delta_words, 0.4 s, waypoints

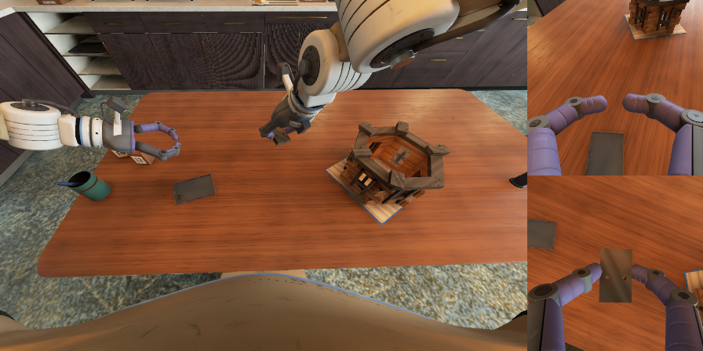R 40 300 338, -19 87 46, 93 0 38, 27, tips 0 -21 145, 0 22 146. L -213 324 329, 79 50 36, 41 0 -91, 15, tips 0 16 130, 0 -16 130. Base. Head 0 55. Camera 592, 0 82 57, 100 -1 0

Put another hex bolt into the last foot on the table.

R right 3 tipaway 0 close 14t500525489i500462480 L right 3 up 1 tipaway 0 close 1i500500500 B502523507 E500500
